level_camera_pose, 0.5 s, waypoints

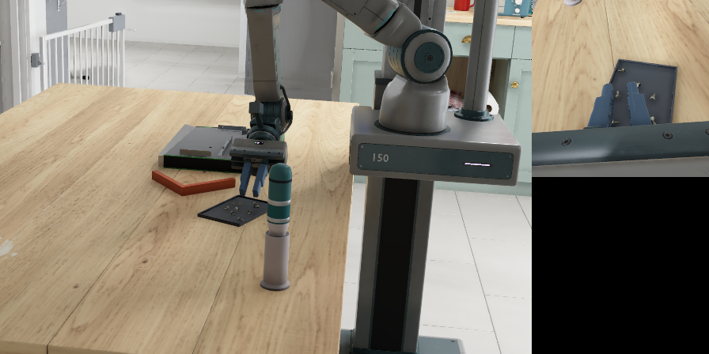R -8 535 1663, -16 49 -85, -98 3 20, 16. Base. Camera 581, 1 29 96, 100 -4 0
R498634666484549415402503520016 B500500500

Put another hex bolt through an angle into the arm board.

R499638663484549414402501518016
